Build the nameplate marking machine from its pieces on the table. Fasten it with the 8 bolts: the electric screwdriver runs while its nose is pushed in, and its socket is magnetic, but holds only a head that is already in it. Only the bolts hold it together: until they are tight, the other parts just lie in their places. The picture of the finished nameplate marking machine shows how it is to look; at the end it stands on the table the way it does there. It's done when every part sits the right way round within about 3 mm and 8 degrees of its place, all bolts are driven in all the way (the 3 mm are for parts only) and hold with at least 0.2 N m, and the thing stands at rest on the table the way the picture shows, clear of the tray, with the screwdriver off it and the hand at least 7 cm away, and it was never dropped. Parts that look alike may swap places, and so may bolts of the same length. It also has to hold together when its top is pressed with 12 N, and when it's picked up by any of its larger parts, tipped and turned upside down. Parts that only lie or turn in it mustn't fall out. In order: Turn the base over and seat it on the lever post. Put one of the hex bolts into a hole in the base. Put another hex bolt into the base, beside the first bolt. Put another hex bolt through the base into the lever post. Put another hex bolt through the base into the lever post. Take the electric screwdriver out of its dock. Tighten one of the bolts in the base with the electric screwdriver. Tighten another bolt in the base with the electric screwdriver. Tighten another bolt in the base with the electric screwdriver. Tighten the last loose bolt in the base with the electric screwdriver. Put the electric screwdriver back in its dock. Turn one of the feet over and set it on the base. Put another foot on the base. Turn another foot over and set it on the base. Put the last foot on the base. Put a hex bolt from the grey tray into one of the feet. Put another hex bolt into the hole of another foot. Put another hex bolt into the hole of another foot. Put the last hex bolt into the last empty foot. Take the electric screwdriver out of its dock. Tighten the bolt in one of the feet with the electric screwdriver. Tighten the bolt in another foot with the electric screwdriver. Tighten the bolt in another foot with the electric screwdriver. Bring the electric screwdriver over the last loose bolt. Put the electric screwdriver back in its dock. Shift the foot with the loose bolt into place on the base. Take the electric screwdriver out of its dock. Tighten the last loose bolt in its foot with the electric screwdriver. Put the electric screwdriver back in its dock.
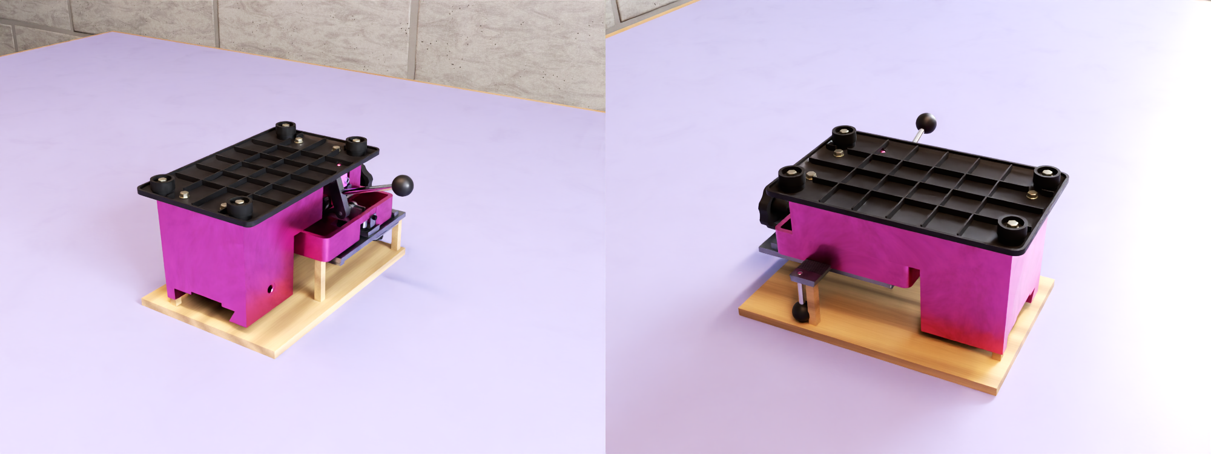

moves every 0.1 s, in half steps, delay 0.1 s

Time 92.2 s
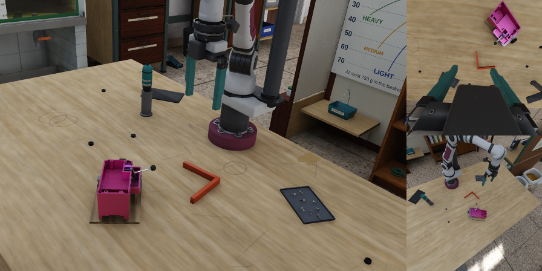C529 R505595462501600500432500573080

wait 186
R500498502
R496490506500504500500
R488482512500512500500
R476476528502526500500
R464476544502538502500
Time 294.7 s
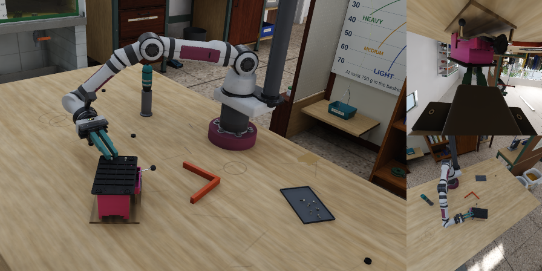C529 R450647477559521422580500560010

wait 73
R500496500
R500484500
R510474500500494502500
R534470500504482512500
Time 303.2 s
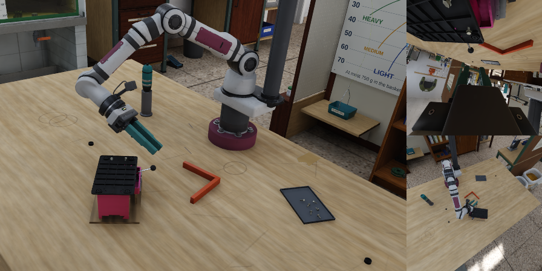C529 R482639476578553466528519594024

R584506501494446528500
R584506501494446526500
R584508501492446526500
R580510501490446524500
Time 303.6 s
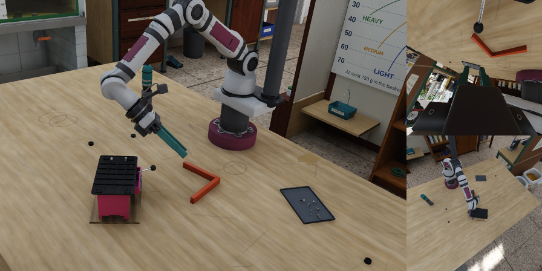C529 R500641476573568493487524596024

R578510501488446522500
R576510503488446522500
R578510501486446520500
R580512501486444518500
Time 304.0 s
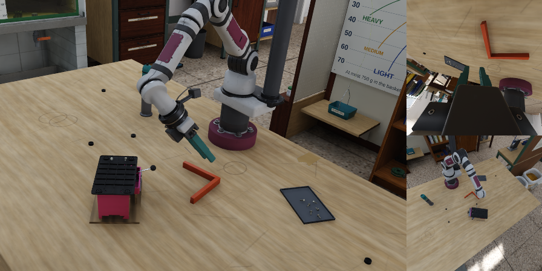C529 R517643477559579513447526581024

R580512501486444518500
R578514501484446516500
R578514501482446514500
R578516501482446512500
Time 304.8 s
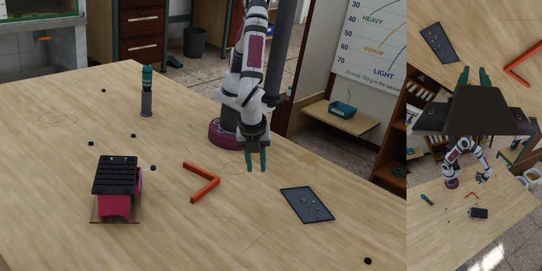C529 R549649477522594525403520510024

R578520501482446506500
R578520501482444504500
R576522503482444504500
R576526501482444504500
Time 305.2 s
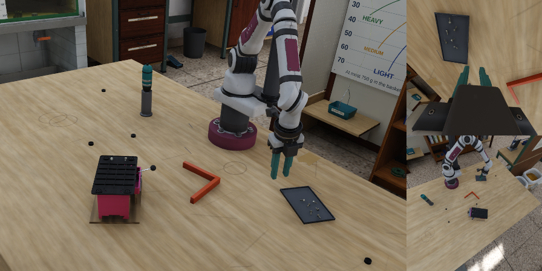C529 R566653477508598519406514468024

R576528501482444502500
R574534499482444500500
R572536499482448498500
R562536499486456498500
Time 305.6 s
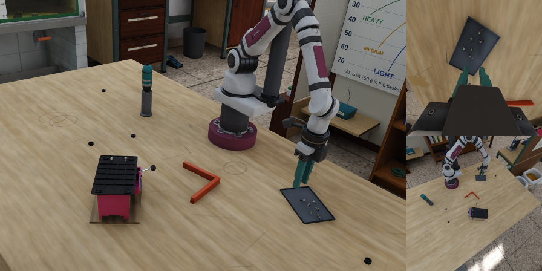C529 R581660477500600508426505433024

R548532498488466498500
R532528498492476498500
R518524500496486498500
R508518500
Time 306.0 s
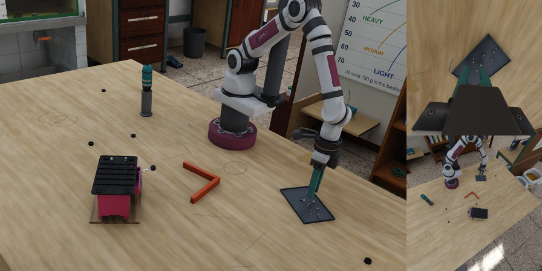C529 R590666477499600501443500418024

R504512500
R502506500
hold
hold
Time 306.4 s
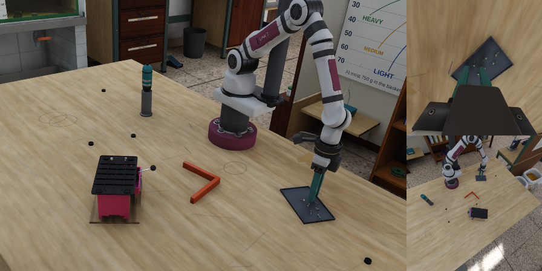C529 R590669477500600500444500417024

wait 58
R500500500500498500486
R498504500
R498508500
R500510500
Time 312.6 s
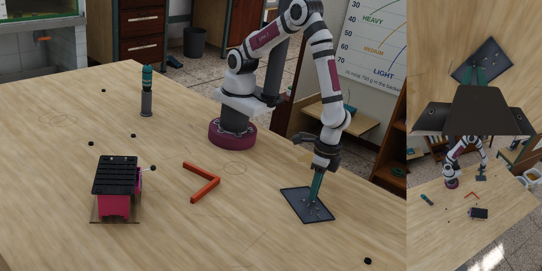C529 R590669477500600500445500416010

R500508500
R500508500
R498508500
R498508500
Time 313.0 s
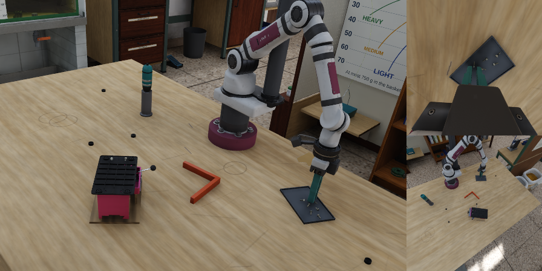C529 R590671477500600500445500416010

R500506500
R502506500
R502506500
R500504500
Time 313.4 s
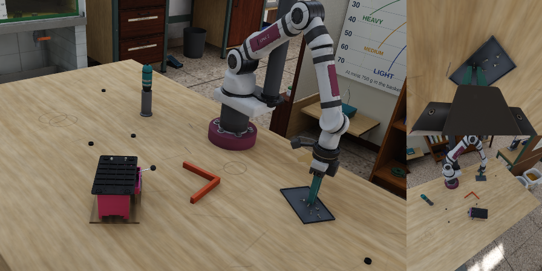C529 R590673477500600500445500417010

R500504500
hold
R500502500500500500490
hold
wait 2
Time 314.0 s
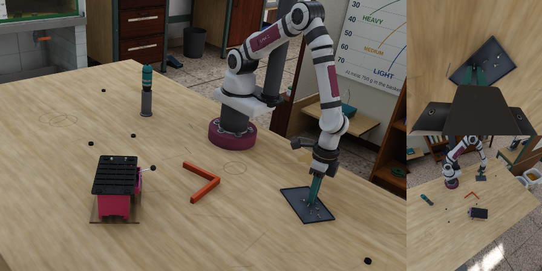C529 R590673477500600500445500417006

hold
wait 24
R500496500
R500484500
R488466496500498504500
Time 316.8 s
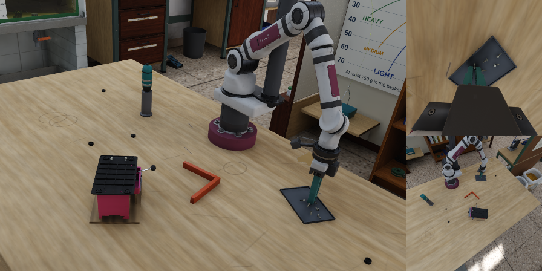C529 R590672477500600500445500417006

R470452492504498508500
R446446485508498514500
R424446481510496522500
R412452477512494528500
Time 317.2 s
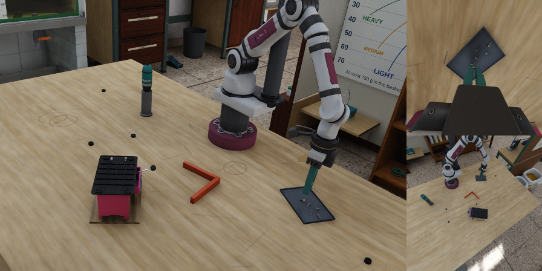C529 R582662475494600504446499416006

R406456473512494530500
R400460473512496530500
R396464473512496530500
R394468475514494532500
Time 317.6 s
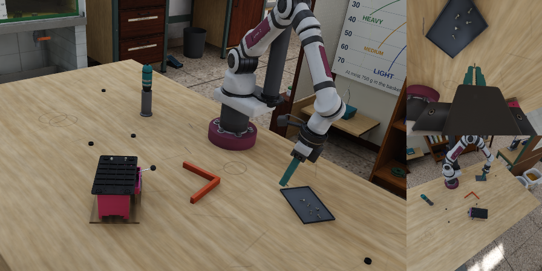C529 R562653470475596512450497414006

R394472475514494532500
R396474475512494532500
R396474475512494532500
R396478473512494532500
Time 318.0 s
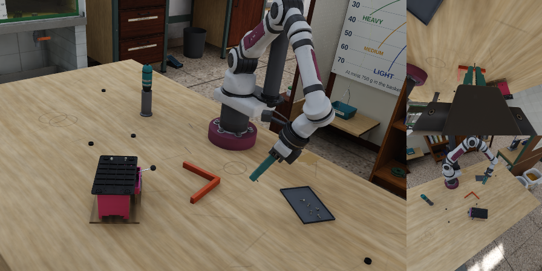C529 R540647465455587519454496411006

R394482473514494532500
R394484471514494532500
R396484471512492532500
R396484471512492532500
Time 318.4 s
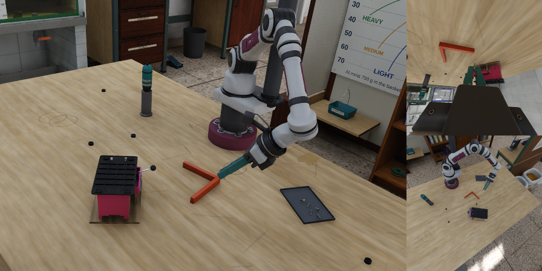C529 R518643459437573526458496409006

R394484471512492532500
R392486471514494532500
R394486473514492532500
R394488473514492532500
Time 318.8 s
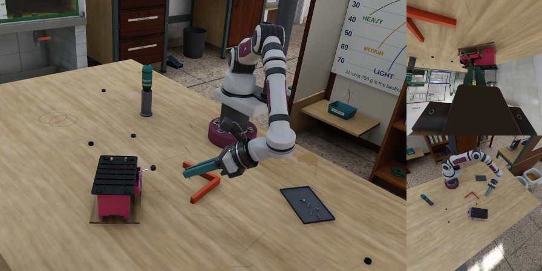C529 R496640454422556529463497407006

R392490471512492532500
R394496473512492530500
R398502475512492530500
R412510477510492526500
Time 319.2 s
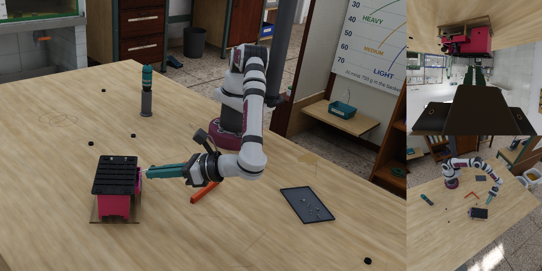C529 R474638448412536530467499406006

R430516481508494522500
R452520486506494516500
R472522492504496508500
R488520494
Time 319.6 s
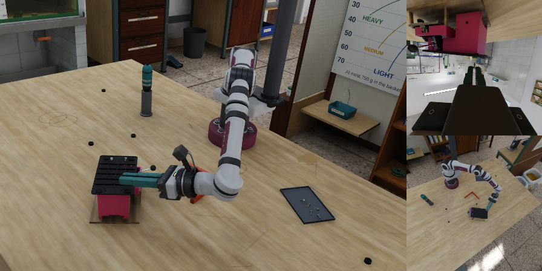C529 R461642445407522529470500405006

R496516498
R500512500
hold
hold
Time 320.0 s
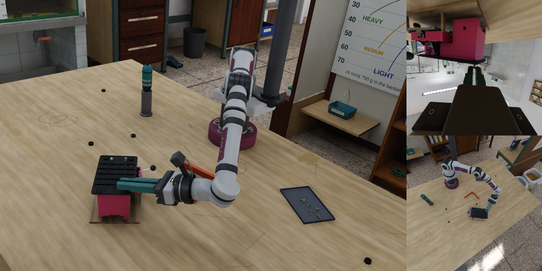C529 R460645445407521529471500404006

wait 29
R500502500
R498504500
R498504500
R500504500
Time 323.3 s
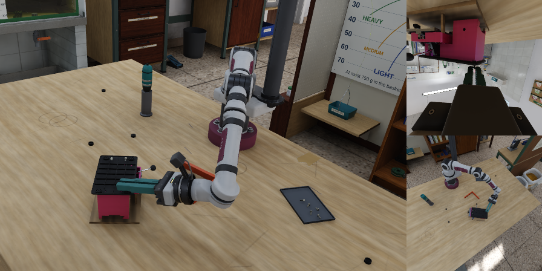C529 R460645445407521529471500404006

R500504500
hold
R500502500
R500504502
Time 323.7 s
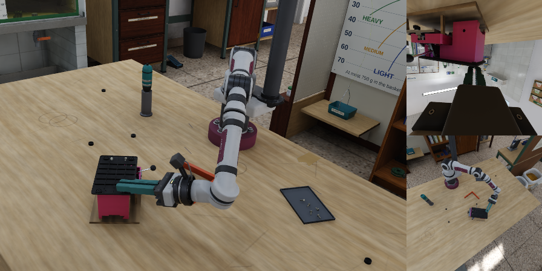C529 R460646445407521529471500404006

R500504502
R500504502
R502504500
hold
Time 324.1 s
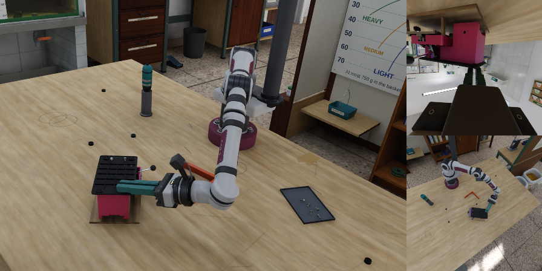C529 R460647445407521529471500404006

hold
hold
hold
hold
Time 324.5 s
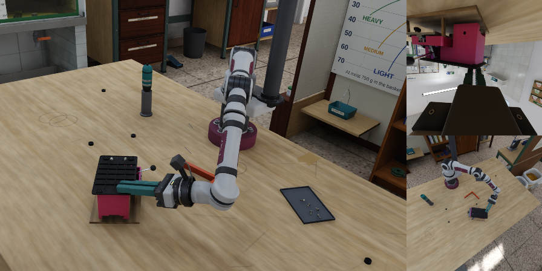C529 R460647445407521528471500404006

hold
hold
R500500500500500502514
R500500500500500502504
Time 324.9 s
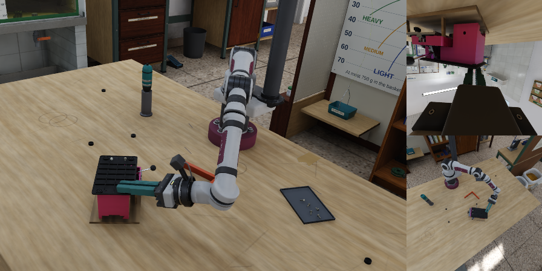C529 R460647445406521529471500404006

hold
hold
hold
hold
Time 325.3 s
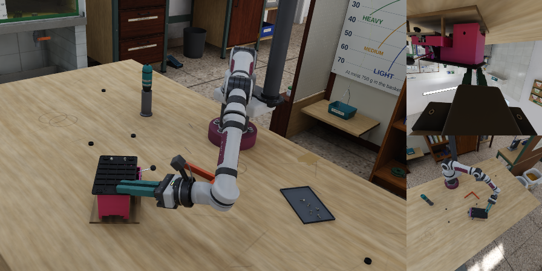C529 R460647445406520529471500404010

hold
hold
hold
hold
